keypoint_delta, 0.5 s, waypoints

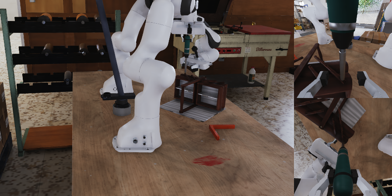R 251 300 1852, 1 100 0, -100 1 4, 31. L 267 462 1865, -73 14 -67, -68 0 73, 56. Camera 674, 1 34 94, 100 -3 0

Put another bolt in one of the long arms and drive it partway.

R500505500470501501530501498 L500500500
